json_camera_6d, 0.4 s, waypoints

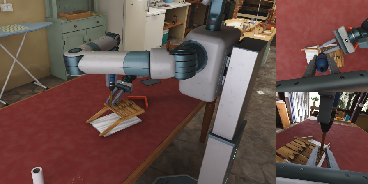R -164 62 1458, -47 70 -54, -87 -27 41, 27. L -154 -48 1404, -7 89 45, 77 -25 59, 36. Camera 1594, 6 -89 -46
{"right": {"position": [-0.164, 0.062, 1.458], "rotation": [-0.144, -0.663, -0.734, -0.871, -0.268, 0.412], "gripper": 0.027}, "left": {"position": [-0.154, -0.048, 1.404], "rotation": [-0.640, -0.389, 0.663, 0.766, -0.246, 0.595], "gripper": 0.036}}

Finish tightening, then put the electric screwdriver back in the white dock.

{"right": {"position": [-0.164, 0.065, 1.460], "rotation": [-0.147, -0.658, -0.739, -0.871, -0.268, 0.412], "gripper": 0.027}, "left": {"position": [-0.155, -0.044, 1.408], "rotation": [-0.637, -0.402, 0.657, 0.767, -0.248, 0.592], "gripper": 0.000}}
